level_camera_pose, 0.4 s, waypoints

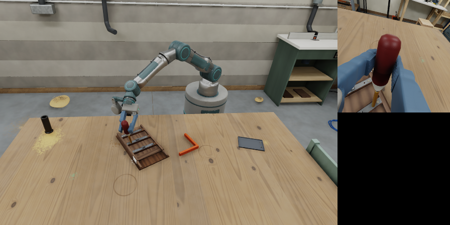R -215 720 882, -13 50 -85, -99 1 15, 32. Base. Camera 1654, 2 56 82, 100 -3 0
R446680471487550415401501515032 B500500500

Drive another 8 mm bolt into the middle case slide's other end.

R446677470487551415401500515023
